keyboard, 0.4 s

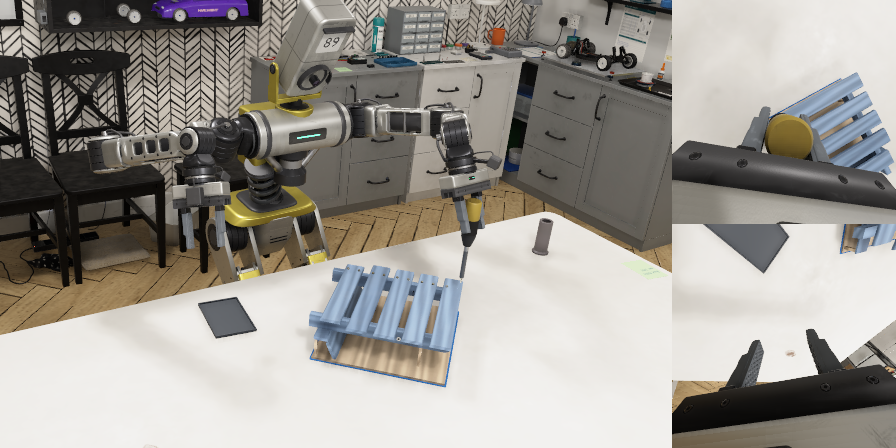R -220 705 1373, 15 90 -40, 96 -23 -16, 57. L 357 684 1495, 26 90 -35, -81 1 -58, 36. Base. Camera 944, 3 42 90, 100 -7 0

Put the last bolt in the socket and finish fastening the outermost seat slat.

R> a14 r11 s16 k7 q2 j8 z3 L> d1 f6 s1 x10
